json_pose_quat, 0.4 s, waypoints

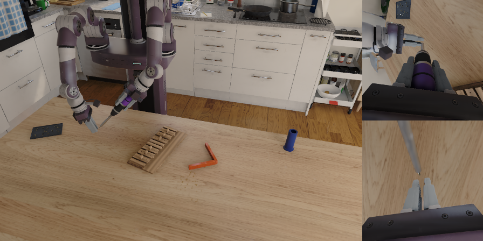R 466 -49 73, -11 28 -95, 94 34 0, 11. L 417 89 198, 24 -66 -71, -29 65 -71, 36. Base. Camera 1396 602 876, -79 -19 -58, -23 97 0
{"right": {"position": [0.466, -0.049, 0.073], "rotation": [0.126, -0.567, -0.809, -0.086], "gripper": 0.011}, "left": {"position": [0.417, 0.089, 0.198], "rotation": [0.056, -0.185, 0.905, -0.378], "gripper": 0.036}, "base": [0.000, 0.000, 0.000]}

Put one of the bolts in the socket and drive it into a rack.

{"right": {"position": [0.466, -0.056, 0.073], "rotation": [0.120, -0.539, -0.829, -0.092], "gripper": 0.013}, "left": {"position": [0.419, 0.091, 0.200], "rotation": [0.054, -0.193, 0.905, -0.376], "gripper": 0.026}}
